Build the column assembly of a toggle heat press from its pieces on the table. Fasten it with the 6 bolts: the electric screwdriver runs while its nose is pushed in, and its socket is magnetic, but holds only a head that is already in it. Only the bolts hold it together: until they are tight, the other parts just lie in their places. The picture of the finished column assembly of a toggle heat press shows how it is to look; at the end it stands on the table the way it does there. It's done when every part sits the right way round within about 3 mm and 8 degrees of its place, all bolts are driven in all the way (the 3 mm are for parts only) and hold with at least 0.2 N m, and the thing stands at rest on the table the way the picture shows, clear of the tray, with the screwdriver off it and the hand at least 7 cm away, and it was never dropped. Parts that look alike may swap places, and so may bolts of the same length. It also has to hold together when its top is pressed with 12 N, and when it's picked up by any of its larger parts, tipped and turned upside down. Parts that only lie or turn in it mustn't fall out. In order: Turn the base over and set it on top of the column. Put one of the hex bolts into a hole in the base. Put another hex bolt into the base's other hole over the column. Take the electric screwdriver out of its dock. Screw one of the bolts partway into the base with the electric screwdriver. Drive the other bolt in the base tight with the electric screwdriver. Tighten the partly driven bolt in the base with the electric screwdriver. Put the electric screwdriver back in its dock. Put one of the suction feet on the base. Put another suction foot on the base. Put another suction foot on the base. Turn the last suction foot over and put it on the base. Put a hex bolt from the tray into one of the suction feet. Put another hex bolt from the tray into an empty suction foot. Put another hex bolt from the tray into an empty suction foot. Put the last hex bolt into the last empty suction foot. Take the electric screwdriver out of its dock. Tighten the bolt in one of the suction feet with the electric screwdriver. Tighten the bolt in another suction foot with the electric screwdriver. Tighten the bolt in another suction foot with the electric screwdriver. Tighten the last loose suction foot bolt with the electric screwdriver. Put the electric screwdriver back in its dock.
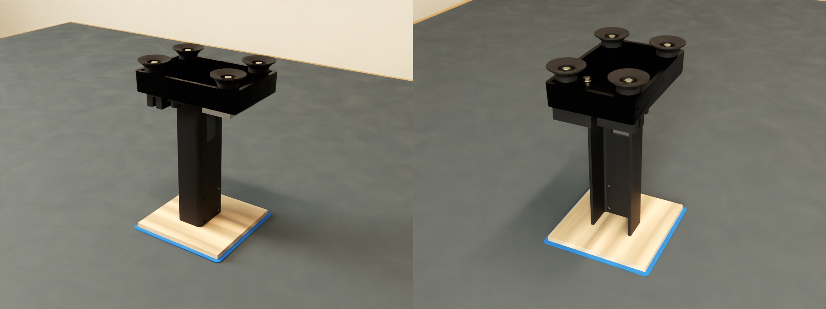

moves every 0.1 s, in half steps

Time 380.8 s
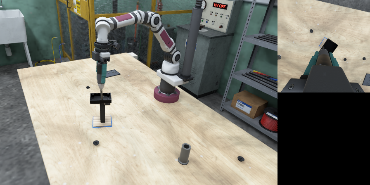C530 R463613476494600495439501579036

R500500500
hold
hold
hold
hold
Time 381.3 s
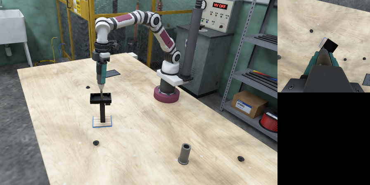C530 R463613476494600495439501579036

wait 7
R500500500
hold
R500502500
hold
R500504500
R500506500
hold
hold
R500506500
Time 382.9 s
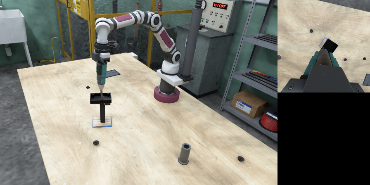C530 R463614476494600495439501579036

hold
hold
hold
hold
R500506500
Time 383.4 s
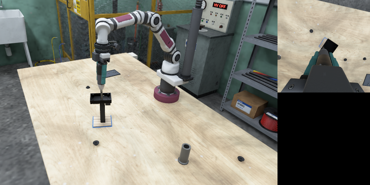C530 R463614476494600495439501579036

hold
R500506500
hold
hold
hold
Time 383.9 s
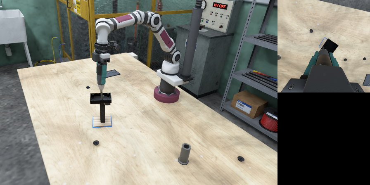C530 R463614476494600495439501579036

hold
hold
R500502500
R500498500
R500498500
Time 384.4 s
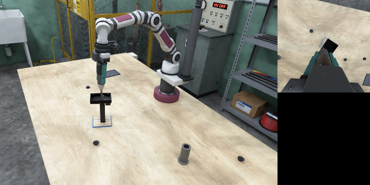C530 R463614476494600495439501579036

hold
R500500500
hold
hold
hold
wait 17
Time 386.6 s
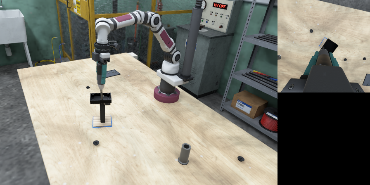C530 R463614476494600495439501579036

hold
hold
hold
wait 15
R500490500
R501472502
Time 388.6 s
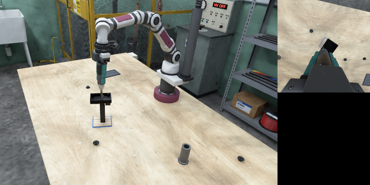C530 R463613476494600495439501579036

R498458515
R496462541
R494472556
R496480556
R498488542
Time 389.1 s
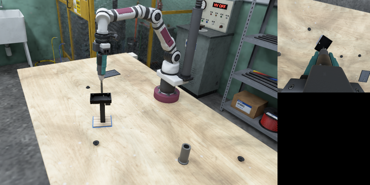C530 R462605486494600494439501579036

R501494523
hold
hold
hold
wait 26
R503506503
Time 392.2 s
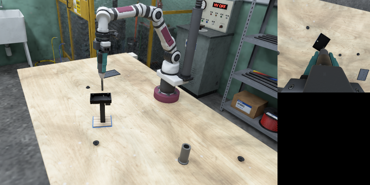C530 R462605489494600495439501579036

R506518505
R506524507
R506522505
R503518503
R502514501
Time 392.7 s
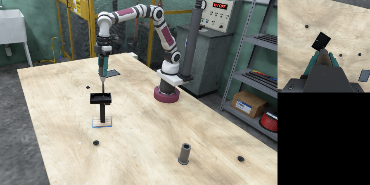C530 R463611490494600495439501579036

R500510500
R500504500
R500502500
hold
R500500500
